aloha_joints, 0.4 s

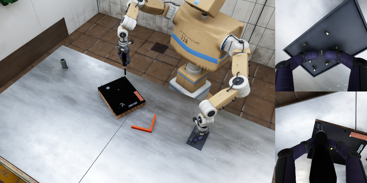R joints 120 20 -121 74 -77 31 47, 479 -252 208, 1 1 -100, -7 100 1, 22, tips 0 -19 145, 0 19 146. L joints 91 41 -116 65 -65 10 100, 454 418 1, 0 -1 -100, -96 28 0, 10, tips 0 13 130, 0 -13 131. Torso joints 452. Base. Camera 1196 727 1270, -43 -50 -75, -76 65 0
[1.581, 0.707, -2.027, 1.129, -1.126, 0.181, 1.753, 0.08, 0.000, 0.013, 0.130, 0.000, -0.013, 0.131, 2.099, 0.341, -2.107, 1.290, -1.339, 0.536, 0.825, 0.18, 0.000, -0.019, 0.145, 0.000, 0.019, 0.146, 0.452, 0.000, 0.000, 0.000]

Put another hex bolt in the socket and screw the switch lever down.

[1.580, 0.707, -2.027, 1.128, -1.126, 0.181, 1.753, 0.00, 0.000, 0.009, 0.130, 0.000, -0.008, 0.131, 2.101, 0.340, -2.106, 1.290, -1.340, 0.537, 0.825, 0.05, 0.000, 0.009, 0.130, 0.000, -0.021, 0.123, 0.453, 0.000, 0.000, 0.000]
